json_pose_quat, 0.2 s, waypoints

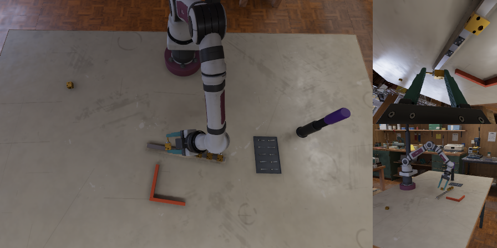R 411 -43 76, -14 -58 -81, 97 9 -24, 45. Camera 559 9 781, -30 1 -95, -1 100 1
{"arm": {"position": [0.411, -0.043, 0.076], "rotation": [0.139, 0.612, 0.727, -0.280], "gripper": 0.045}}

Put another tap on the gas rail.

{"arm": {"position": [0.417, -0.021, 0.067], "rotation": [0.191, 0.683, 0.652, -0.270], "gripper": 0.035}}
